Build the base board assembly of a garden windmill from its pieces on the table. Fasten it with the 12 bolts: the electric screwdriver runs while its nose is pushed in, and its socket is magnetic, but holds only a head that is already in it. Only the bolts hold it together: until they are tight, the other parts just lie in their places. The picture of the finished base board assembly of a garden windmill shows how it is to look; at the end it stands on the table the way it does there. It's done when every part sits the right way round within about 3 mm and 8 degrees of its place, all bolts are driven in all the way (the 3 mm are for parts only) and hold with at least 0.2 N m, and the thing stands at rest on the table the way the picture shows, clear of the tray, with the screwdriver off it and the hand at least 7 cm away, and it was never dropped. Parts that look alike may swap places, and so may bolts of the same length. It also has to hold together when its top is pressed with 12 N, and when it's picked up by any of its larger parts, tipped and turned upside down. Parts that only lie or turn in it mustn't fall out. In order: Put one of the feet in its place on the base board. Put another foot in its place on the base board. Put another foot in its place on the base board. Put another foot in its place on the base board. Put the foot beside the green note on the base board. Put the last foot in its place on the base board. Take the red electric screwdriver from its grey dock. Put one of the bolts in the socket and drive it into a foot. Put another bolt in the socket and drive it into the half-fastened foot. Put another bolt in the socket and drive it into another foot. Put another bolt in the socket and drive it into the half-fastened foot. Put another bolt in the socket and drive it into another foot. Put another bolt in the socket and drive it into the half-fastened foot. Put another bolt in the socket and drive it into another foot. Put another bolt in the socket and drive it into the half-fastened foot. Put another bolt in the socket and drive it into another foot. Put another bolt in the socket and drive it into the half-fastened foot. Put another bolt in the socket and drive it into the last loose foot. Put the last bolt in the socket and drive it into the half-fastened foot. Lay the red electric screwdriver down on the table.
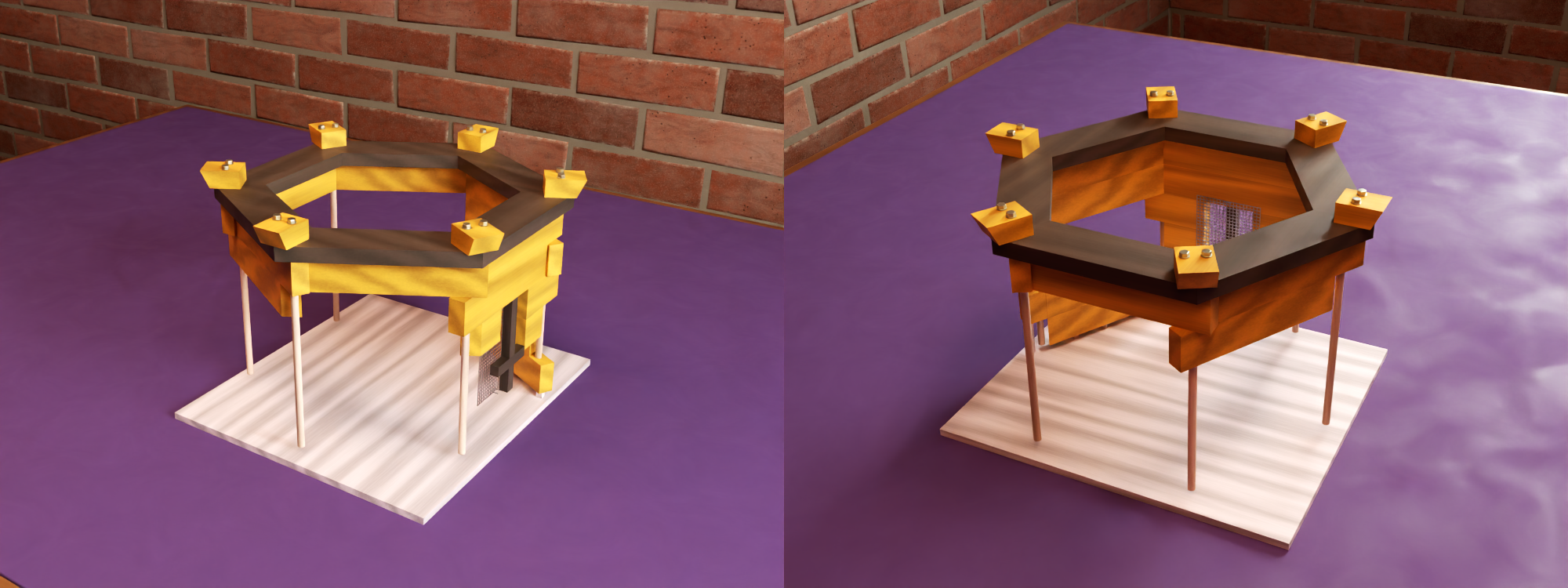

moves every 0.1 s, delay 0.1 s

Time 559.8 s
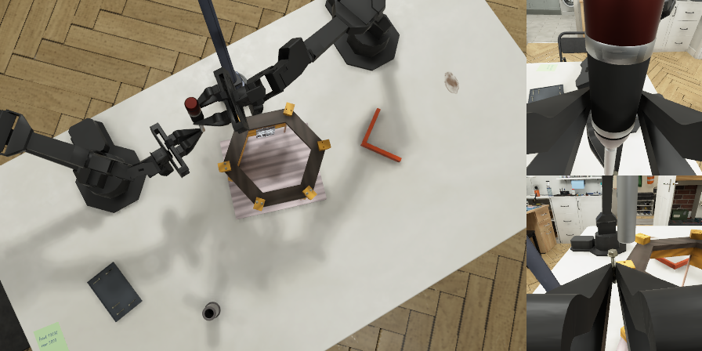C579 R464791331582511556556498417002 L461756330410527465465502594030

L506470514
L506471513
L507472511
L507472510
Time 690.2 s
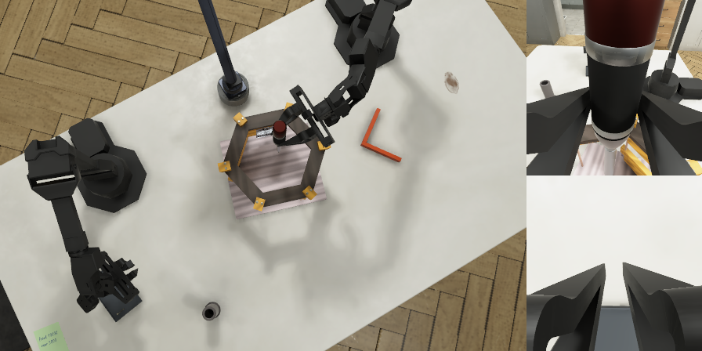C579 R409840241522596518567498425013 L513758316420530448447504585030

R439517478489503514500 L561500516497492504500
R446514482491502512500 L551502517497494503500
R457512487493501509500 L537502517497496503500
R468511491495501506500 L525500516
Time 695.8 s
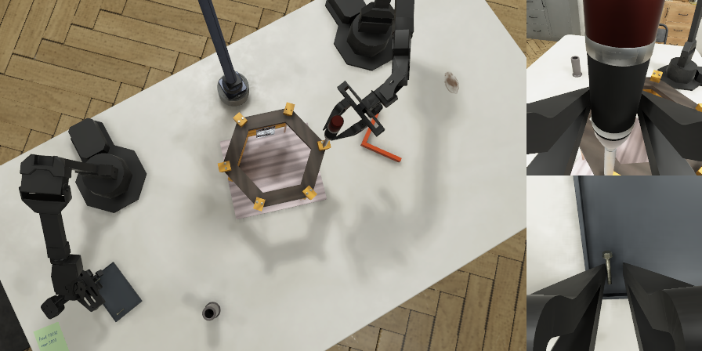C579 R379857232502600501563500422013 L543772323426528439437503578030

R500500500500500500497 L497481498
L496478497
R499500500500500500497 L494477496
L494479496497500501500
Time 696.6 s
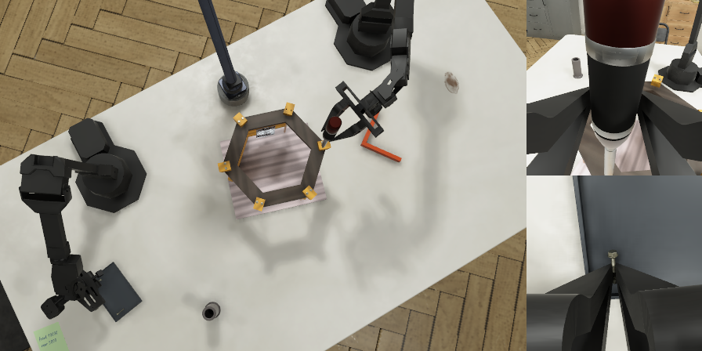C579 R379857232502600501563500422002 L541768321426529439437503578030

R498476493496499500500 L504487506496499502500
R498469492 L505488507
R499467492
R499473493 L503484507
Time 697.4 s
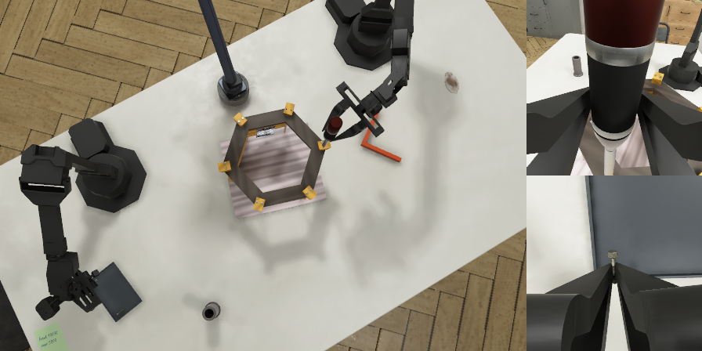C579 R379849232502600501564500423002 L542770322426529439437503577030

R499489493
hold
hold
hold
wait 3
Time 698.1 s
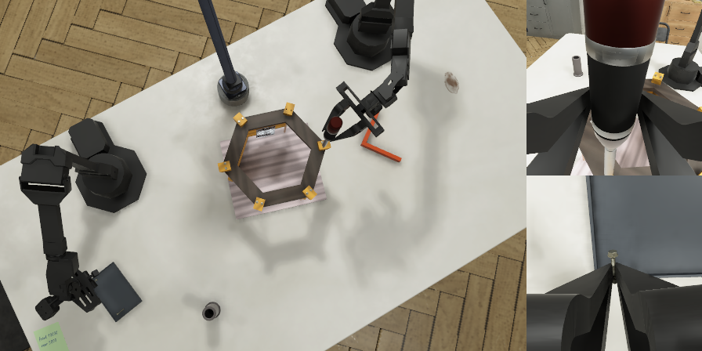C579 R379849232502600501564500423002 L542770322426529439437503577030

hold
hold
hold
hold
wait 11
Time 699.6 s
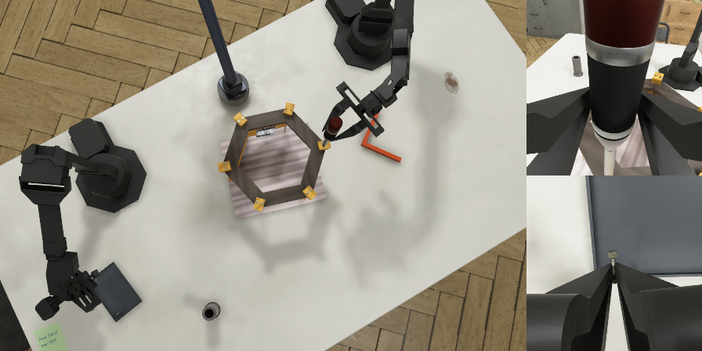C579 R379849232502600501564500423002 L542770322426529439437503577030

hold
hold
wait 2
L501484505
L502484506
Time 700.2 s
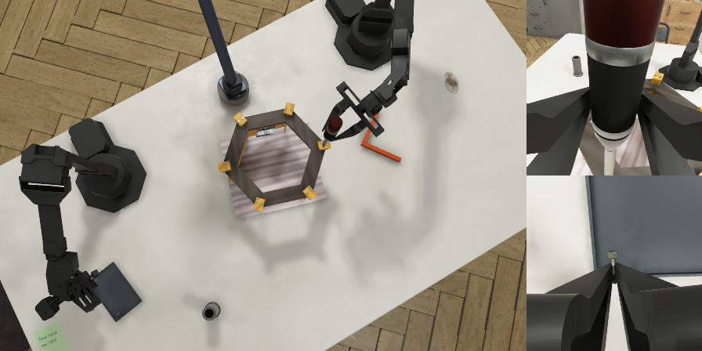C579 R379849232502600501564499423002 L542770322426529439437503577030

L502485506
L503485506
L503485507
hold
L502485507
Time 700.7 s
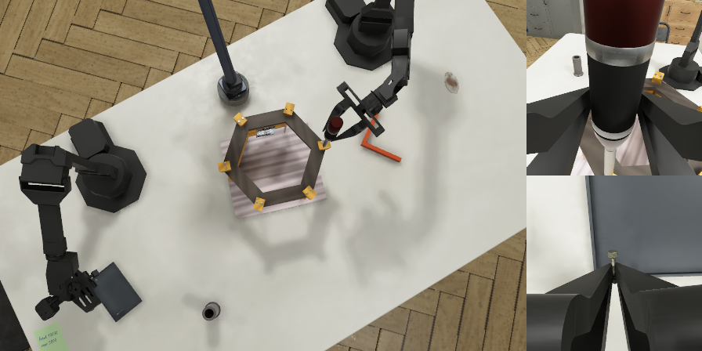C579 R379849232502600501564499423002 L542770322426529439437503577030

L502486506
L502487506
L502487506
L501488505
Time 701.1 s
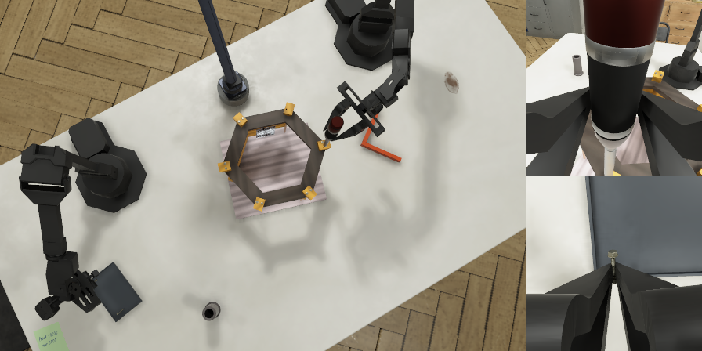C579 R379849232502600501564499423002 L543771322426529439437503577030

L500488505
L500488505
L500489505
L500490505
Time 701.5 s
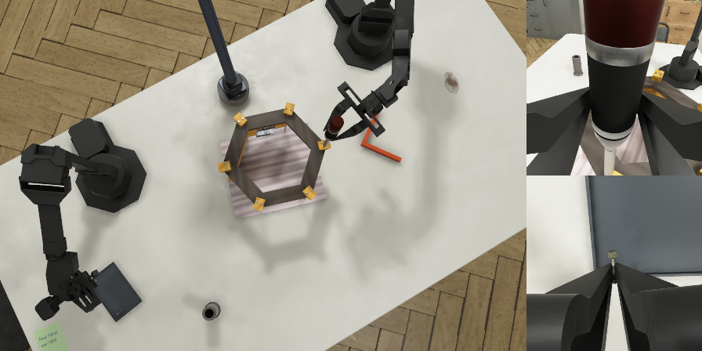C579 R379849232502600501564499423002 L543771322426528439437503578030

hold
hold
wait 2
L499489503
L498486500498500501500
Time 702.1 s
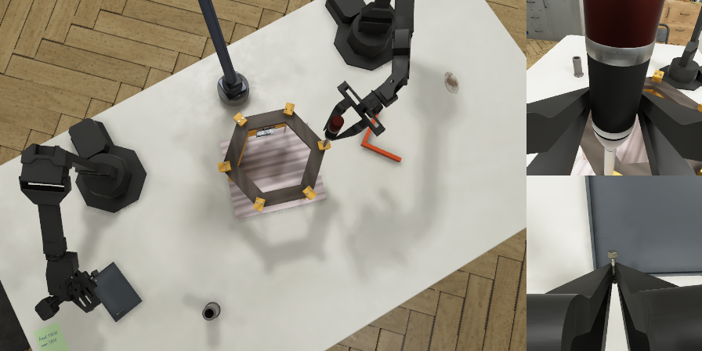C579 R379849232502600501564499423002 L543772323426528438437504577030

L497482498
L496479498499501501500
L495477498
R499491494497500501500 L494479497497501501500
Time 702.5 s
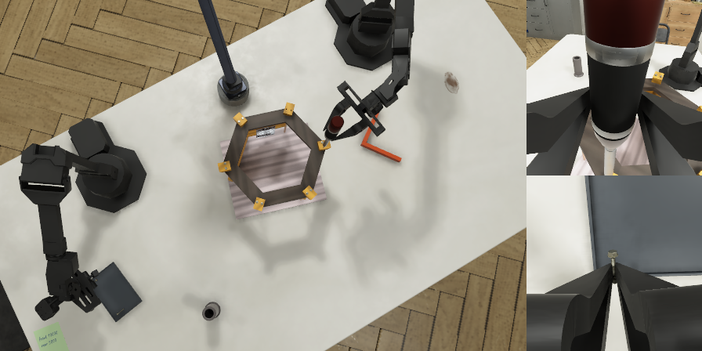C579 R379849232502600501564499423002 L542770322426529439437503577030

L494481496
L495487497497500501500
L498491499
L502490502
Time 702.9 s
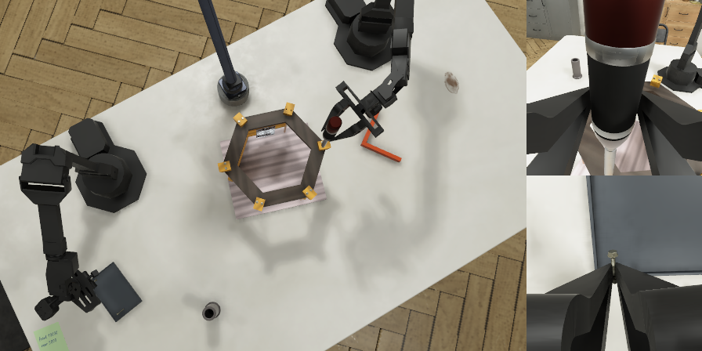C579 R379849232501600501564500423002 L541768321426529439437503578030

L504488505497499501500
L505489506
L504489507
hold
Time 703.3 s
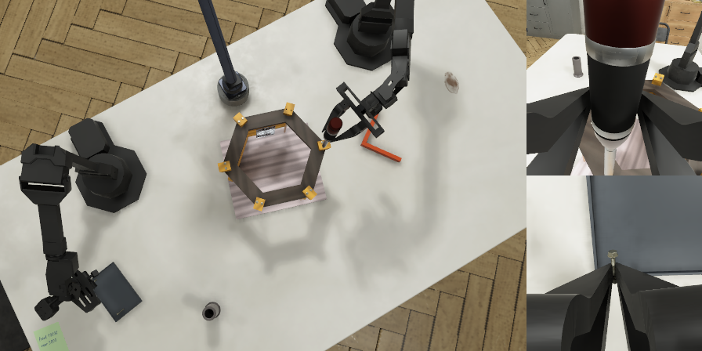C579 R379849232501600501564500423002 L542769321426529439437503577030

L501485507496500502500
hold
hold
L501483506
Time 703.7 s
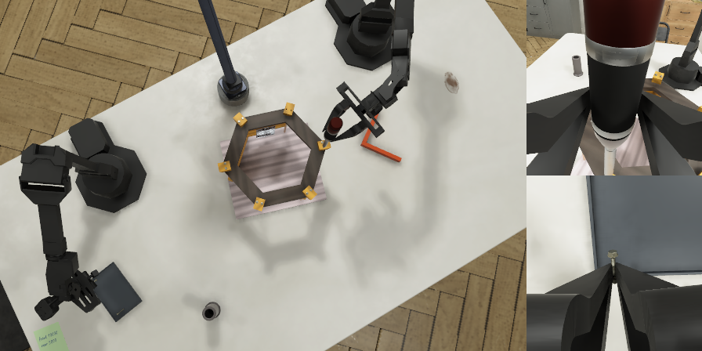C579 R379848232501600501564500423002 L542770322426529439437503578030

hold
hold
hold
hold
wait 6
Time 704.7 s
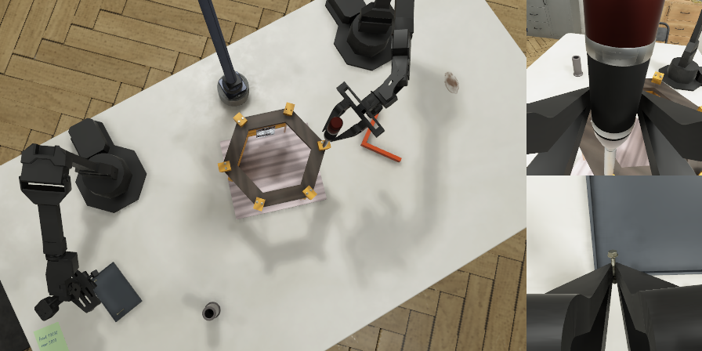C579 R379848232501600501564500423002 L542770322426529439437503578030

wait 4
L501485506
hold
L502486507
hold
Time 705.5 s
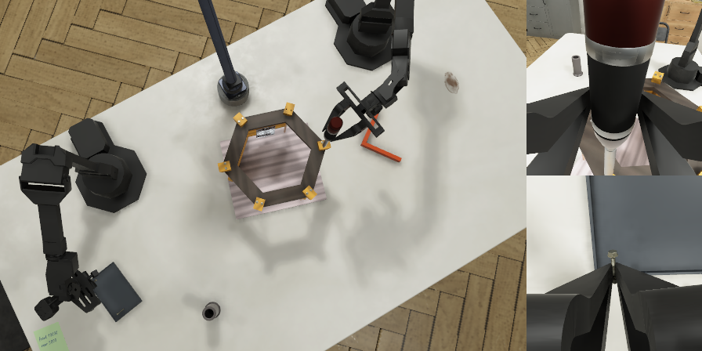C579 R379848232501600501564500423002 L542770322426529439437503578030

L503485507
hold
L502485506
L502485505
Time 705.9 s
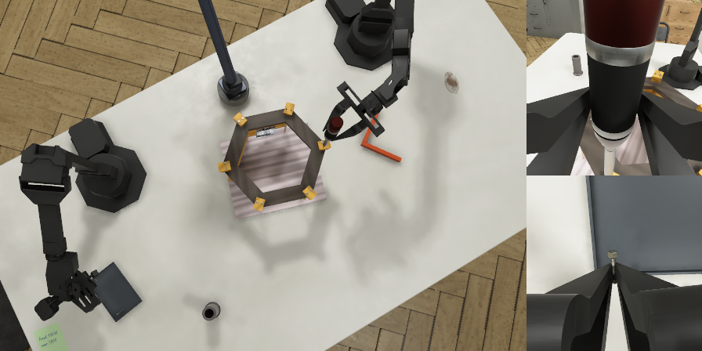C579 R379848232501600501564500423002 L542771322426529439437503578030

L501486505
L501487505
L501488505
L501488505
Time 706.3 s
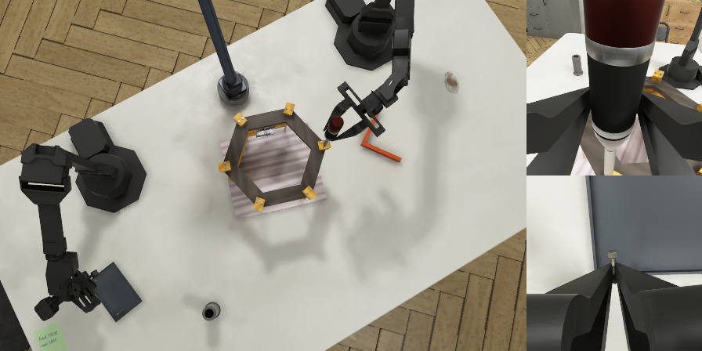C579 R379848231501600501564500423002 L543771322426529439437503578030

L501488505
hold
L501487504
hold
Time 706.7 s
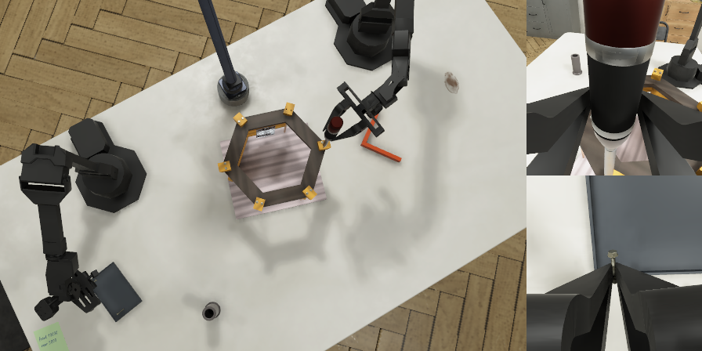C579 R379848231501600501564500423002 L543772323426529439437503578030

L501485504
hold
L501485504
L501488504
L502491504
L502493504
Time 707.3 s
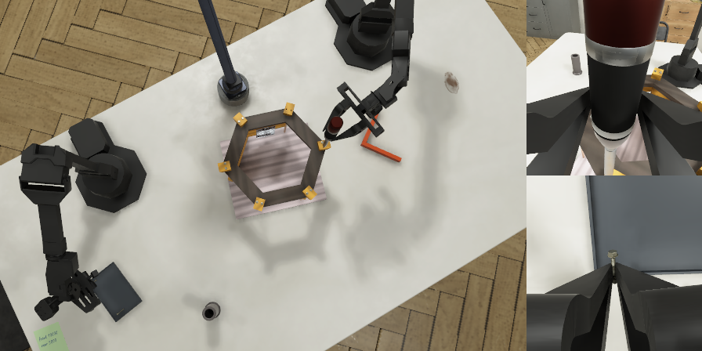C579 R379848231501600500564500423002 L543773323426529439437503578030

L502493503
L502492503
L502492503
L502492503
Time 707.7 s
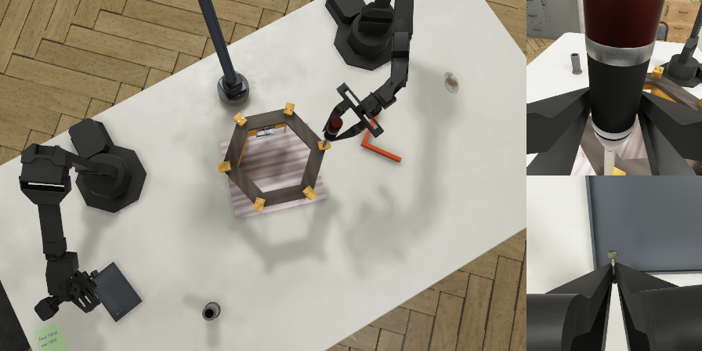C579 R379848231501600500564500423002 L543775323426529439437504578030

L501492502
L501491502
hold
hold
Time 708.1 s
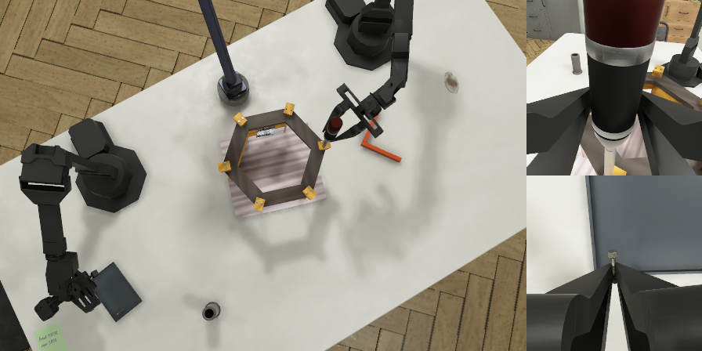C579 R379848231501600500564500423002 L543776323426528439437504578030

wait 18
R501492495497500500500
R504485496497500499500
R510475497497500498500
R525470503499499495500 L501493502
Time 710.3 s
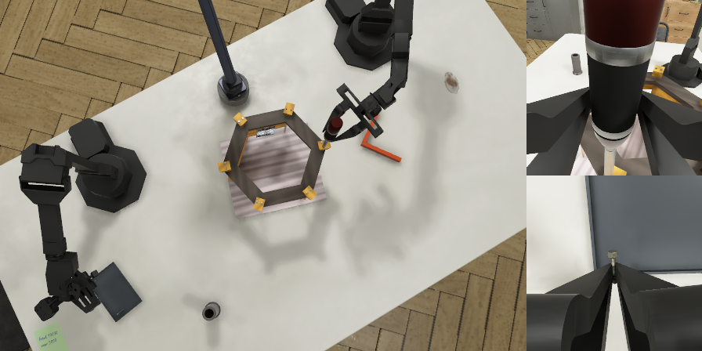C579 R379848231501600501564500423002 L543776323426528439437504578030

R541471510501499491500 L501496501499499501500
R553475516503498488500 L501499501500499501500
R558478519504498486500 L500502501500500500500
R558481523505498485500 L500505501501500500500
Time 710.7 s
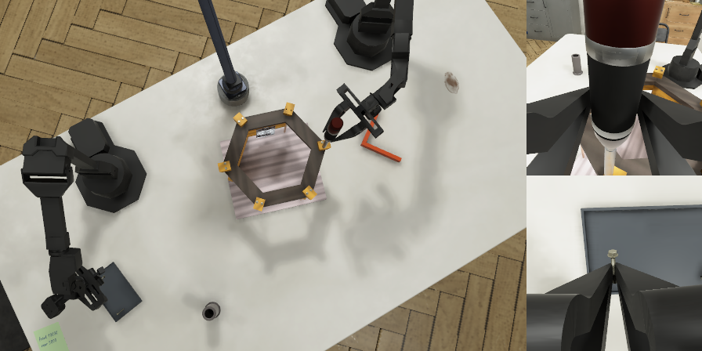C579 R389842235509600504564497423002 L543776323426527438437503577030

R557483526506498485500 L500508500501500499500
R556483529507497485500 L500510500502500499500
R556482531507497486500 L500511500
R554481533508497486500 L500511500
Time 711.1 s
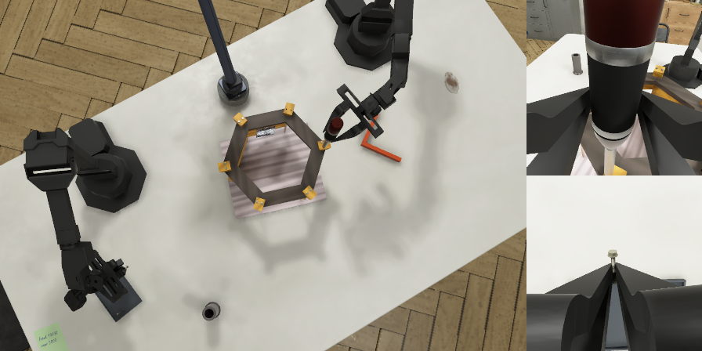C579 R407838242524596512565493425002 L543776323426527438437503577030

R551479534508496486500 L500511500502501498500
R548479536509496485500 L500511500
R547478539509496486500
R546477542510496486500
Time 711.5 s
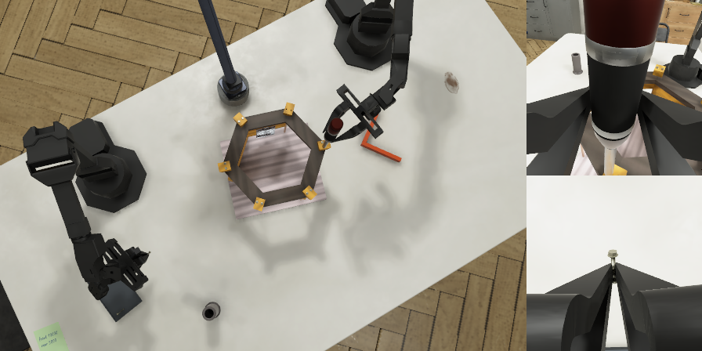C579 R424833253538590523567491427002 L543777323426527439437503577030

R546477543511495486500
R543476544512494486500
R539476545512494486500 L501510500
R536474547512494486500
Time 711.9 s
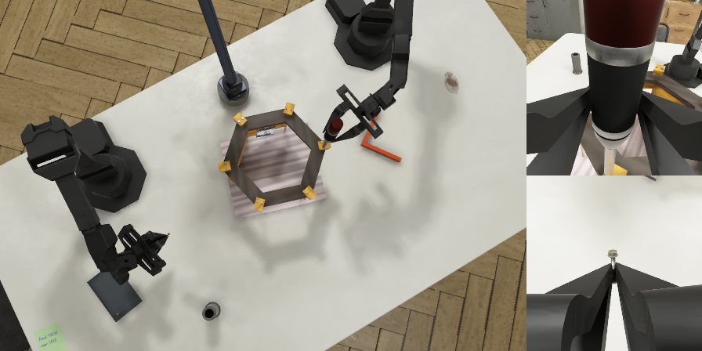C579 R438828266548580536570490429002 L543777323426528439437503577030

R535473548513494487500
R533472549514494487500
R529471550514494487500
R525468550515493487500
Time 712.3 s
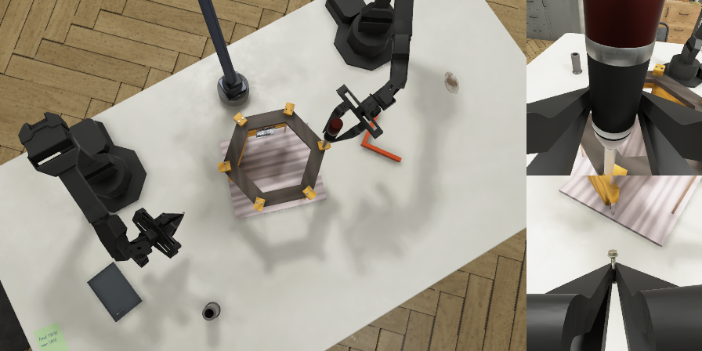C579 R449821280555566551573491432002 L543777323426528439437503578030

R522465550515493488500 L500510500
R519463552516492488500
R516461553516492488500
R513461554517491488500
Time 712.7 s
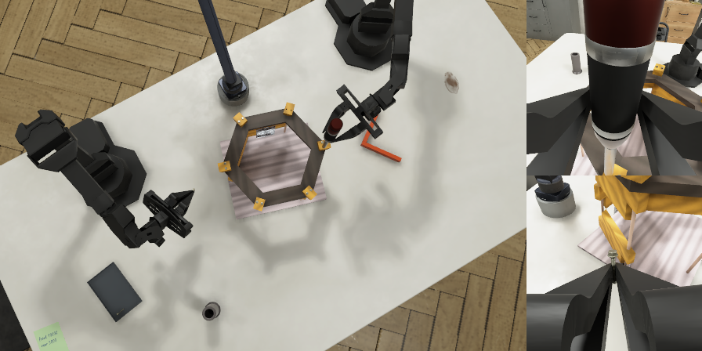C579 R457812296558549565577493437002 L543777323426528439437503578030

R511460553517491489500 L500510500
R509460553517491489500
R506460554517491490500
R505463551515492492500
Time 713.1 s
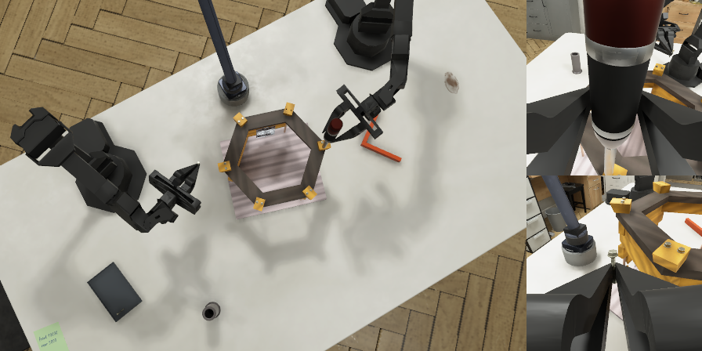C579 R461801312555530578582496444002 L543777323426528439437503578030

R506467545512494493500
R507473535508496495500
R508478525504499495500
R506483515502500496500 L501510500
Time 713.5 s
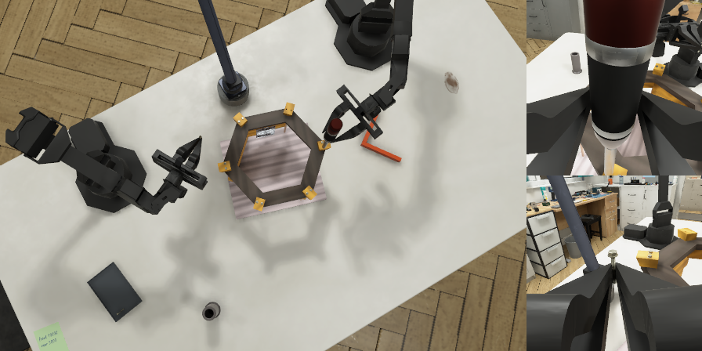C579 R463792327550515585587498450002 L543777323426528439437503578030

L501510501
R503489502
hold
hold
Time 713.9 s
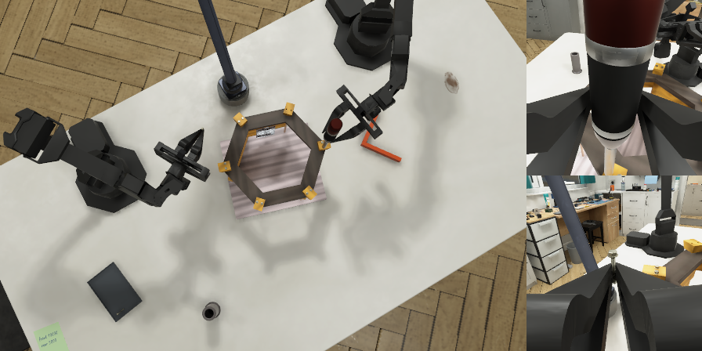C579 R465790331550512586587498450002 L543778323426528439437503578030

L500509501
hold
hold
hold
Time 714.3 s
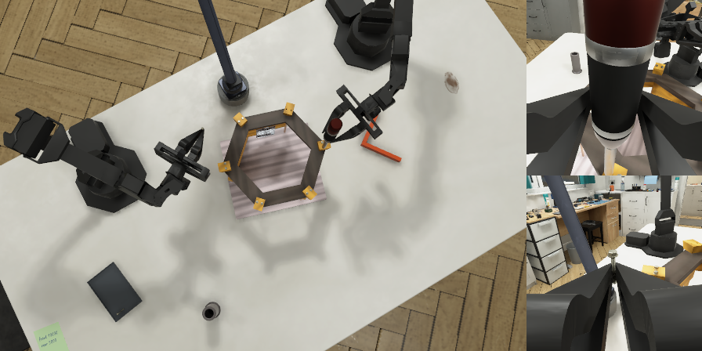C579 R465790331550512586587498450002 L543778323426528439437503578030

hold
hold
hold
hold
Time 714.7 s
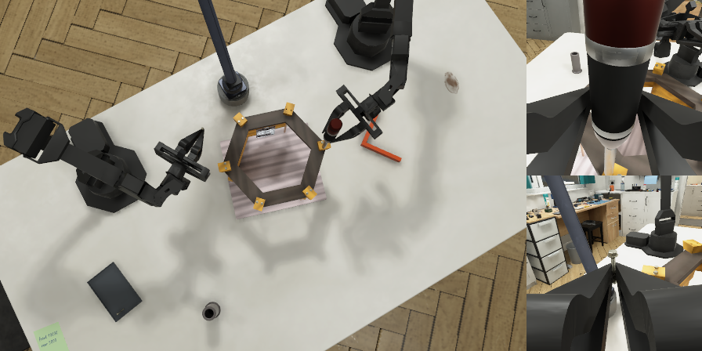C579 R465790331550512586587498450002 L543778323426528439437504578030

hold
hold
hold
L501508500
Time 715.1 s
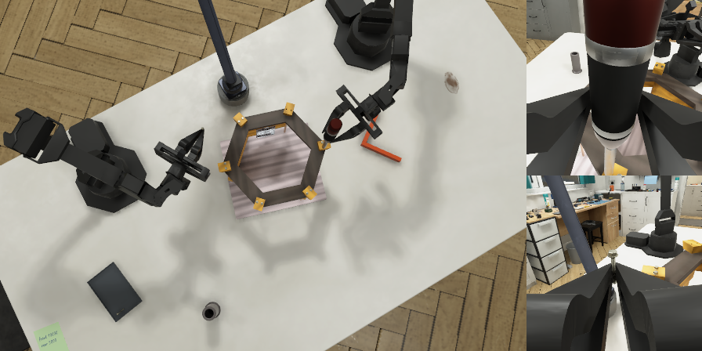C579 R465790331550512586587498450002 L543778323426528439437504578030

L501509500
hold
hold
hold
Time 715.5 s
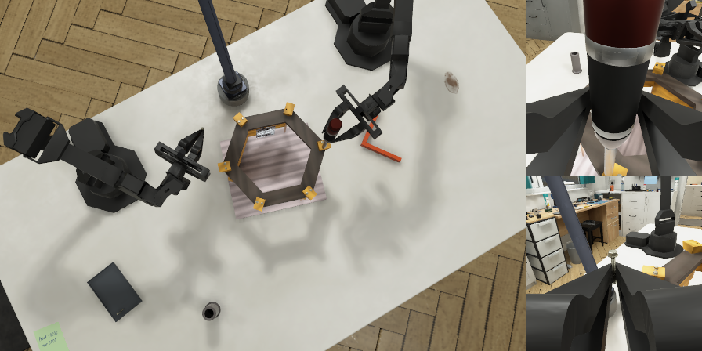C579 R465790331550512586587498450002 L543778323426528439437504578030

L500509501502500499500
hold
hold
hold
